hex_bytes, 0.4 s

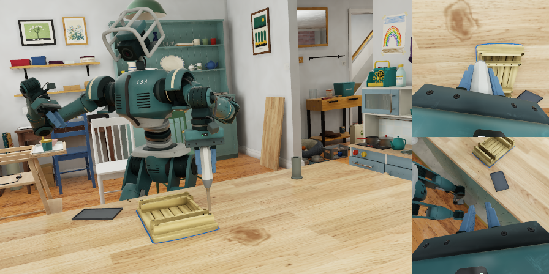R -590 144 1446, 58 77 -26, -23 -15 -96, 24. L -19 267 1043, 0 100 0, -99 0 -12, 30. Base. Camera 447, -1 16 99, 100 8 0

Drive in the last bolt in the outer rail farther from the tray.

800800800800800800C8B7F9801845800800800FFF800800800
